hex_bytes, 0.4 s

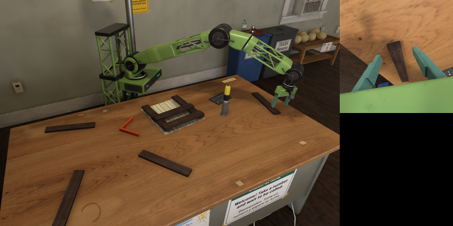R 683 797 1271, -4 99 17, -97 0 -24, 80. Base. Camera 876, 0 56 83, 100 1 0

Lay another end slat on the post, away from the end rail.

6F57E48B17F18708034FF800800800
